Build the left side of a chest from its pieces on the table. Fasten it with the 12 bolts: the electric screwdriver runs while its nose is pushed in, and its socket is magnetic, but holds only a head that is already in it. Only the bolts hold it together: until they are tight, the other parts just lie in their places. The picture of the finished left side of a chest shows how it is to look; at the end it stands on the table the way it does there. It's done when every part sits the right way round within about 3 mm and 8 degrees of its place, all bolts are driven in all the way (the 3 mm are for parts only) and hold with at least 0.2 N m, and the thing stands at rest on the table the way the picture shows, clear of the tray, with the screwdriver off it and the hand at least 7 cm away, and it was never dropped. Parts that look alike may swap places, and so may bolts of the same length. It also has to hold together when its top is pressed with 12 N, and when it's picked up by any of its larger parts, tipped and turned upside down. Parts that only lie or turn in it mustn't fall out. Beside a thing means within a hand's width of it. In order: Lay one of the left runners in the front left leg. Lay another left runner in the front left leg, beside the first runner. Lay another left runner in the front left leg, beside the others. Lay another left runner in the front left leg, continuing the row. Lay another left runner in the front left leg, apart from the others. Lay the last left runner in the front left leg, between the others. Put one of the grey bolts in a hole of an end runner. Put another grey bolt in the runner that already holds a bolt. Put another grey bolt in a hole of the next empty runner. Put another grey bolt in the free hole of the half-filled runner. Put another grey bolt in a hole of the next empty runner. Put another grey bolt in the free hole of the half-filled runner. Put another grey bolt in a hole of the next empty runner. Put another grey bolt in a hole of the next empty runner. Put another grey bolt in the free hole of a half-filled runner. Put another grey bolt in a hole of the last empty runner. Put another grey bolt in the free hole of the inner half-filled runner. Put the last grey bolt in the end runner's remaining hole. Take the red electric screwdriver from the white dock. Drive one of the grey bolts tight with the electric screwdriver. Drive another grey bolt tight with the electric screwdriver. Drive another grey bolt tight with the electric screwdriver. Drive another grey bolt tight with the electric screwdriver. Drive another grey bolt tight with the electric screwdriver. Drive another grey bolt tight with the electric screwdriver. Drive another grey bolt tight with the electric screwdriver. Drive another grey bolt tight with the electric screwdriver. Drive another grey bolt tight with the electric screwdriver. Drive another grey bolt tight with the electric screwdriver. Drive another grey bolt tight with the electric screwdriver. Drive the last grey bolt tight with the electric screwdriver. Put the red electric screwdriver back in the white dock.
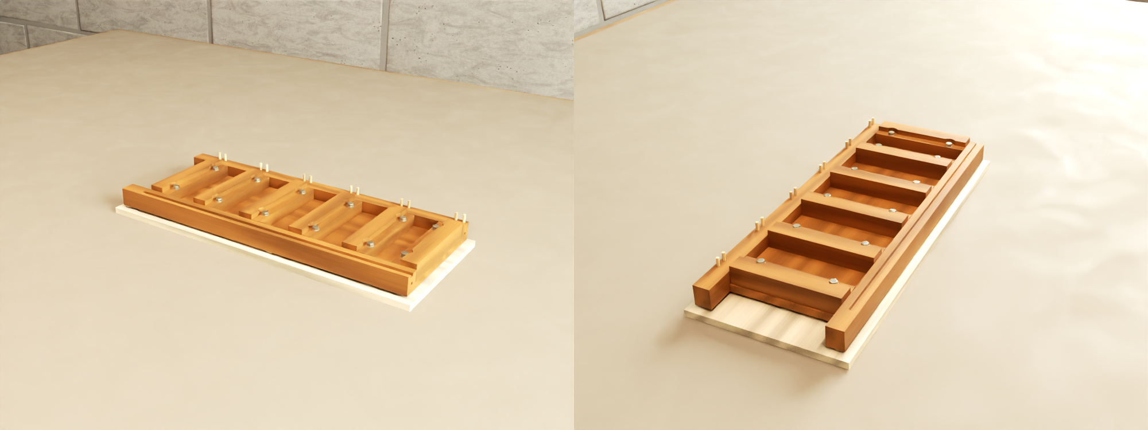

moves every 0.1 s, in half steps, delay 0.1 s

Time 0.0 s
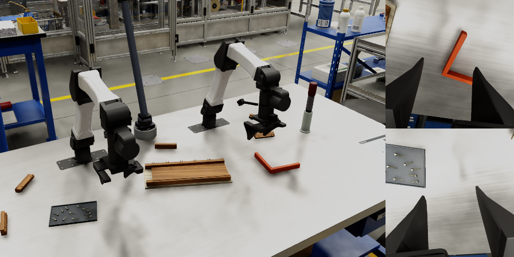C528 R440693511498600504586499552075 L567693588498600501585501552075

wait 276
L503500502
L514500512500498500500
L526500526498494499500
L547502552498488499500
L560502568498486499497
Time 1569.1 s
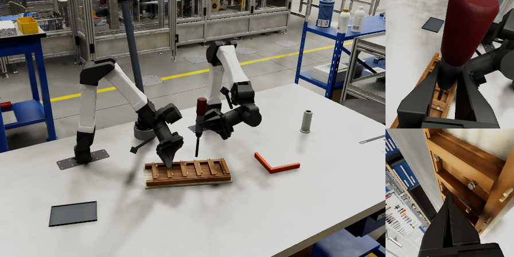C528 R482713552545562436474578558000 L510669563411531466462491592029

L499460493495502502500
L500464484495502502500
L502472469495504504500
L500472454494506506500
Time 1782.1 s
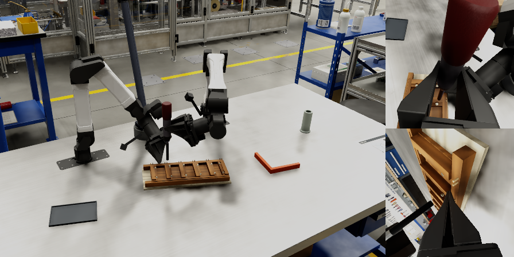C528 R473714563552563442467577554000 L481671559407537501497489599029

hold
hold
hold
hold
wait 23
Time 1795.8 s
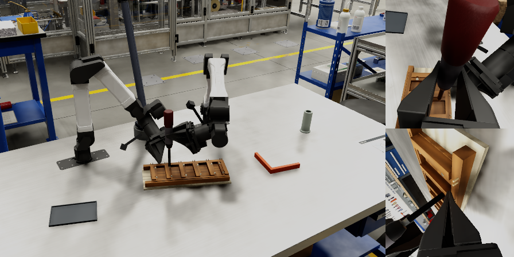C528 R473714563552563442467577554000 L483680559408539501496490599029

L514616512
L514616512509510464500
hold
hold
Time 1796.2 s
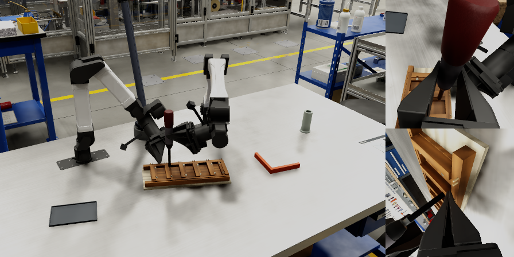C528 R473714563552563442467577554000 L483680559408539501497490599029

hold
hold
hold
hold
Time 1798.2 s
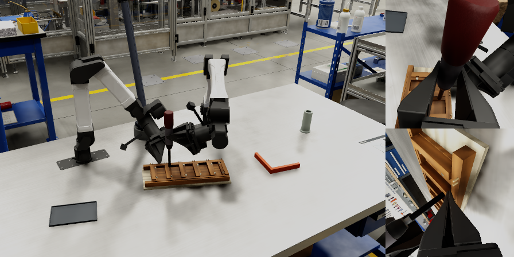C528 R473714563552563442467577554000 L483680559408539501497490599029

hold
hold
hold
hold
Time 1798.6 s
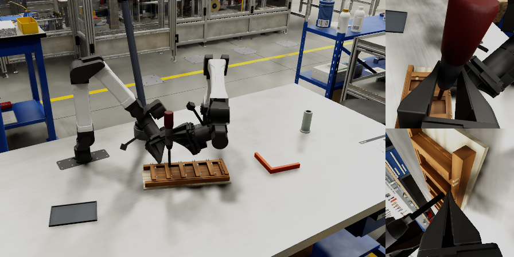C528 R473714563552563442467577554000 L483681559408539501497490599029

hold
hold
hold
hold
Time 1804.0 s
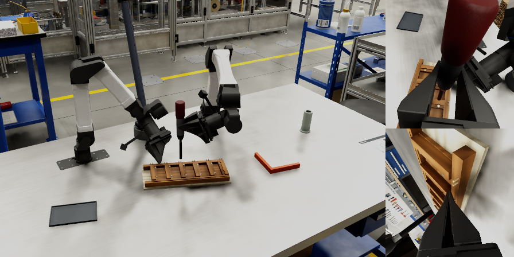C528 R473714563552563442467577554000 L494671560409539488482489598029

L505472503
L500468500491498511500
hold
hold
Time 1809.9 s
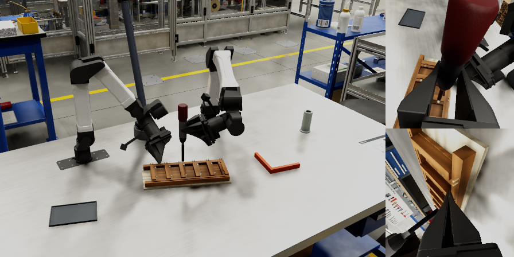C528 R473714563552563442467578554000 L495675560408538487481489598029

L502488497
L503486495494498510500
L505482496
L504482497
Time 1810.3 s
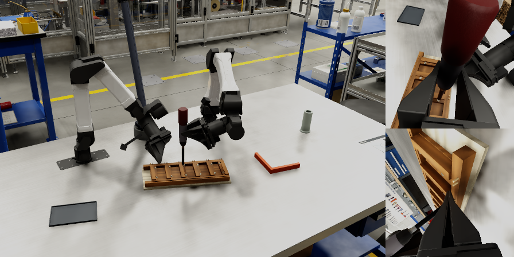C528 R473714563552563442467578554000 L496677560408538487481488597029

L505480496
L507478495
L510478494495500509500
L510480494
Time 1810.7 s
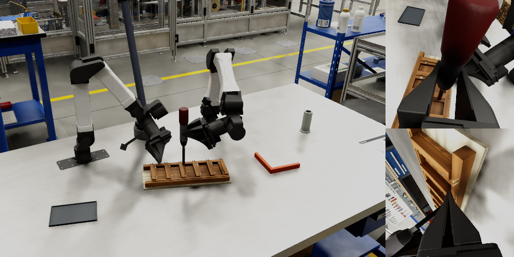C528 R473714563552563442467578554000 L496677560408538487481489598029

L510480494494498506500
L510480494
L508480498
L504480500
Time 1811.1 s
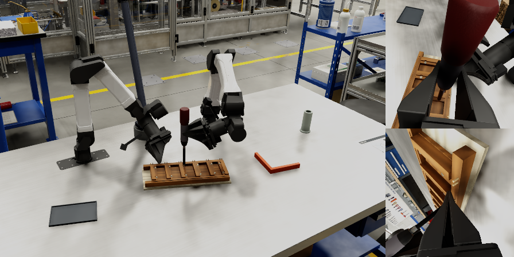C528 R473714563552563442467578554000 L497677560408537488483489598029

L502478501
L497476501494498506500
L496476500
L496476500
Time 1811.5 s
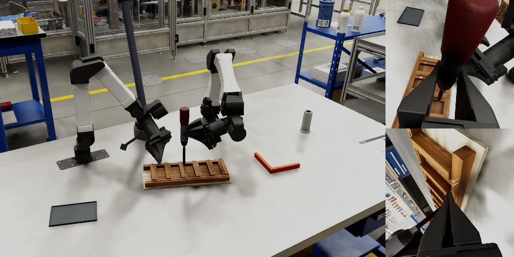C528 R473714563552563442467578554000 L496677561408537488483489598029

L494476499
L491478500
L489478499
L487480499495500504500
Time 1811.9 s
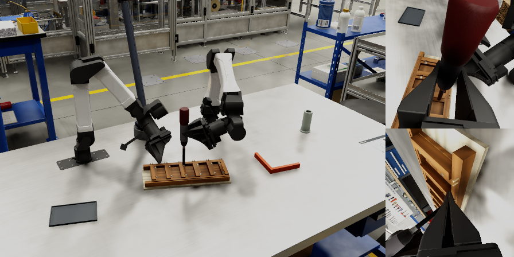C528 R473714563552563442467578554000 L496677561408537487481489598029

L485484498
L484486500495502504500
L483488502494502503500
hold
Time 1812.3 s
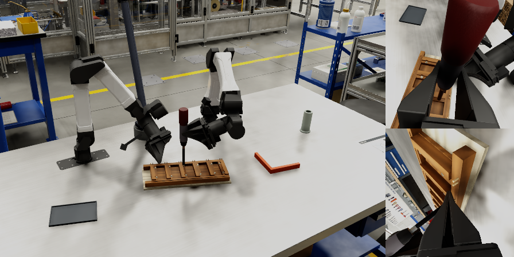C528 R473714563552563442467578554000 L495678561409539486480489597029

L486488501
hold
hold
hold
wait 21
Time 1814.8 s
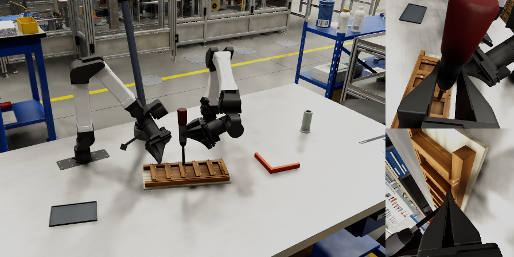C528 R473714563552563442467578554000 L495678561410540486480490597029

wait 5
L489484499
L497488498496502507500
L503492495497502505500
L506500494
L507508495498502503500
L508522498501502498500
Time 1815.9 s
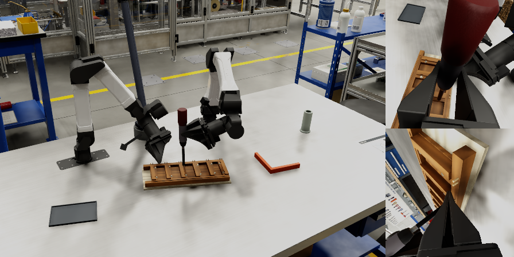C528 R473714563552563442467578554000 L495678560409539487481489598029

L507536499504502493500
L508552502505502487500
L509566505507502483500
L511580509509504480500
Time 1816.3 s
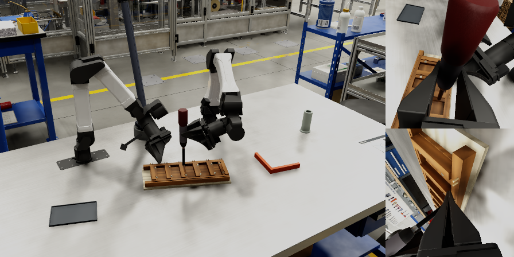C528 R473714563552563442467578554000 L496679560409540487481489598029

L513590510509504475500
L512600511511506472500
L514608512513506468500
L516610512
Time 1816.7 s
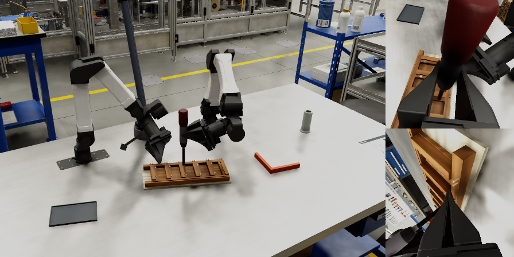C528 R473714563552563442467578554000 L496680561409540487481490598029

L514610512514506467500
hold
hold
hold
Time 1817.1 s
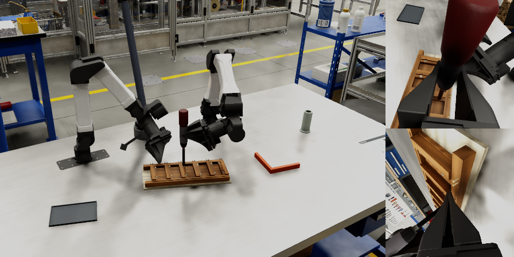C528 R473714563552563442467578554000 L496680560409540487481490598029

L514610512
hold
hold
hold
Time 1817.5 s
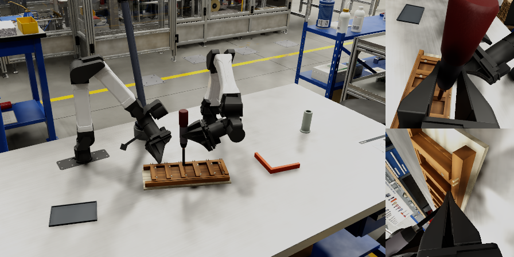C528 R473714563552563442467578554000 L496680560409539487481490598029

hold
hold
hold
hold
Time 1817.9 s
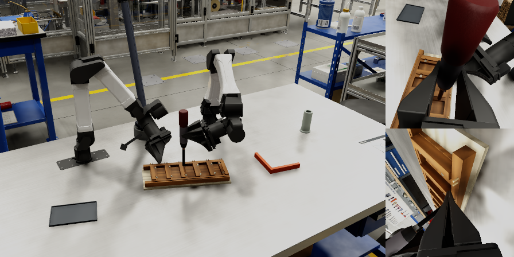C528 R473714563552563442467578554000 L496680560409539487481489598029

hold
hold
hold
hold
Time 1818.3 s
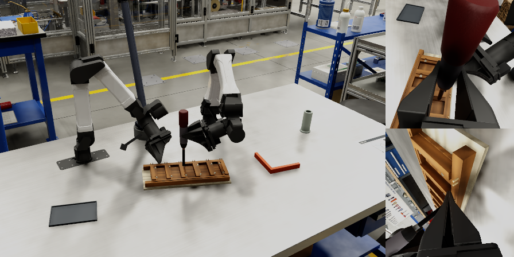C528 R473714563552563442467578554000 L496680560409539487481489598029

hold
hold
hold
hold
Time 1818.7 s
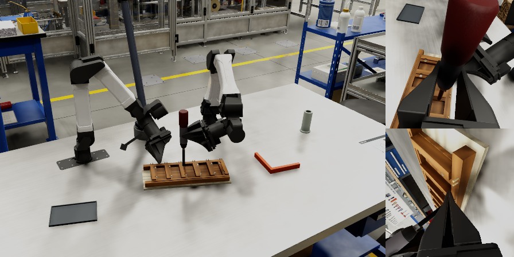C528 R473714563552563442467578554000 L496680560409539487481489598029

hold
hold
hold
hold
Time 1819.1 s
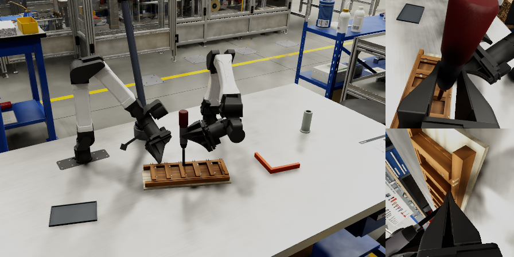C528 R473714563552563442467578554000 L496681560409540487481489598029

hold
hold
hold
hold
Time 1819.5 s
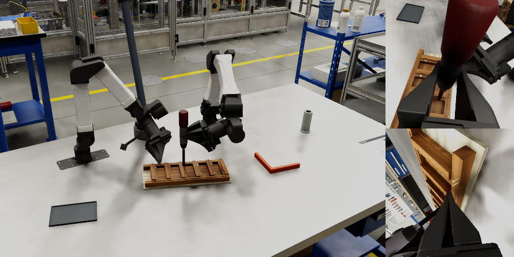C528 R473714563552563442467578554000 L496681560409540487481489598029

hold
hold
hold
hold
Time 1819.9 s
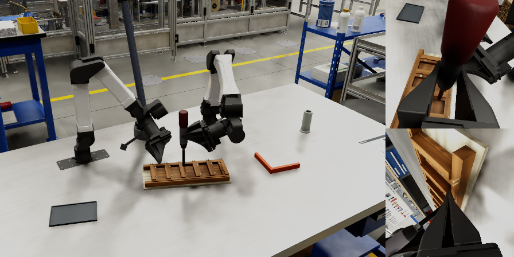C528 R473714563552563442467578554000 L496681560409540487481489598029

hold
hold
hold
hold
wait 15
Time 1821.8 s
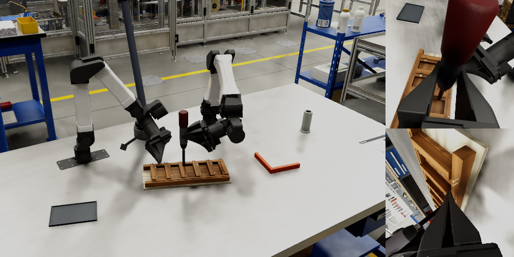C528 R473714563552563442467578554000 L496681560409540487481489598029

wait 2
L514598512511506467500
L512592511510506469500
L508580509509506473500
L510566506507504479500
L510552503504502484500
L503538504503502490500
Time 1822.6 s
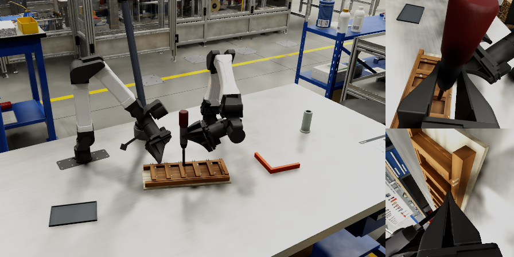C528 R473714563552563442467578554000 L496680560409538487481489598029

L500522500501502494500
L498508499499502497500
L499492497496500503500
L495476497493498508500
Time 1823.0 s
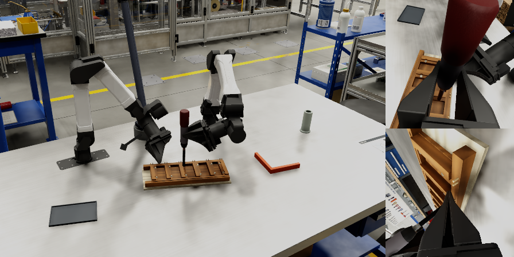C528 R473714563552563442467578554000 L496679560408537487482489598029

L497462496492498514500
L496450495490498517500
L493436496488498521500
L496424495486496524500
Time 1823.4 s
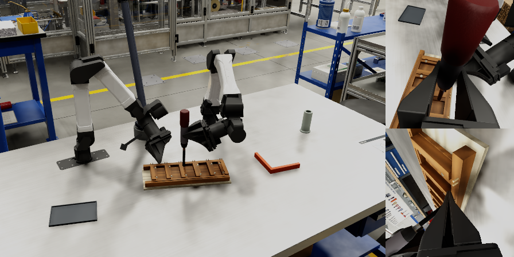C528 R473714563552562442467578554000 L496679561408536487481488597029

L497412494483498527500
L496400495482498529500
L494392494481498530500
L496410495
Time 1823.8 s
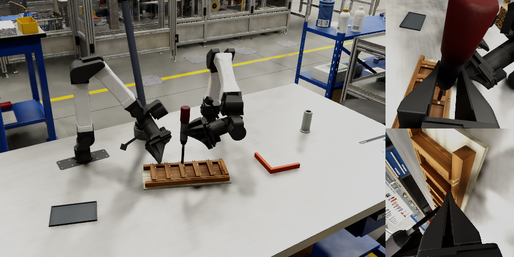C528 R473714563552562442467578554000 L496674560406531485481490598029

L499432497489498515500
L497446501493500508500
L497450501494500503500
L497454501495502502500
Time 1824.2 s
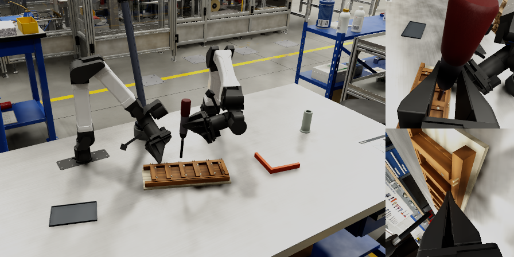C528 R473714563552562442467578554000 L496668560406531485481490598029

L499460502495500502500
L495464502494500503500
L498466499493500505500
hold
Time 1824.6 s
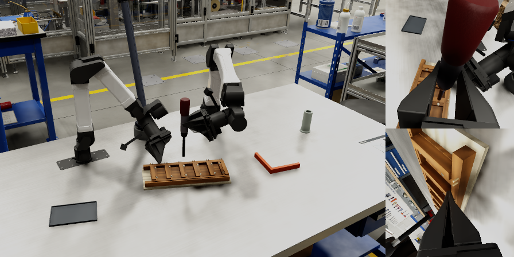C528 R473714563552562442467578554000 L496668560408536486481490598029

L497462498492500509500
hold
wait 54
R464564514 L503466495491498511500
R464560514517494523500 L518468489494494510500
